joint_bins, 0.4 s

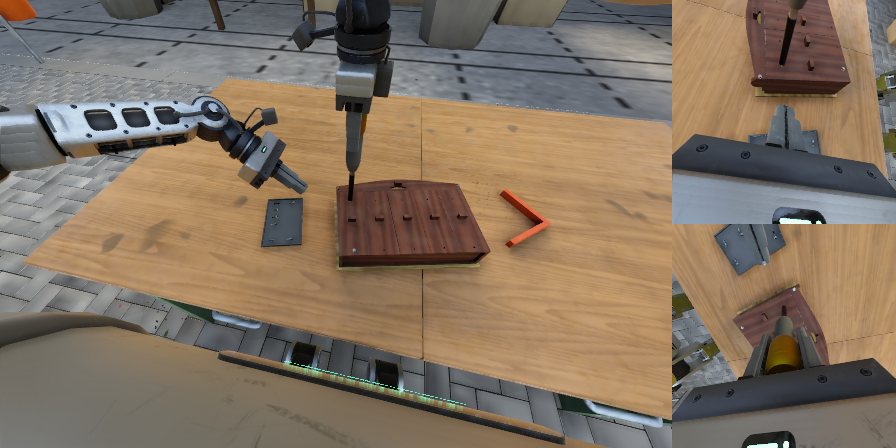R joints 113 0 -107 70 -63 83 -25, 464 51 996, 0 0 -100, 100 0 0, 34. L joints 79 59 -97 95 -49 52 -76, 449 164 864, 0 -74 -67, -100 0 0, 2. Torso joints 367. Base. Head 11 55. Camera 111 14 1230, 57 11 -82, 20 -98 0

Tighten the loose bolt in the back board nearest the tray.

127 127 128 127 127 127 128 57 128 128 128 128 128 128 128 0 128 128 128 128 128 128
